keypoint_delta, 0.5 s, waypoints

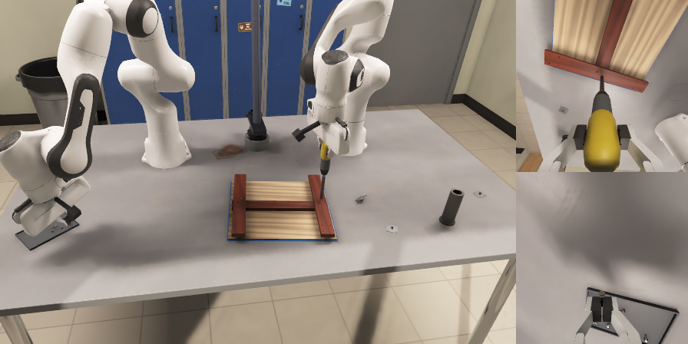R -528 753 882, 23 97 11, -54 22 -81, 2. L 216 594 1033, 4 100 1, -32 0 95, 34. Camera 1576, 1 55 84, 100 -2 0

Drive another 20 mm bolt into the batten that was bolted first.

R586496493552467532569471537 L499504501513499468491499532
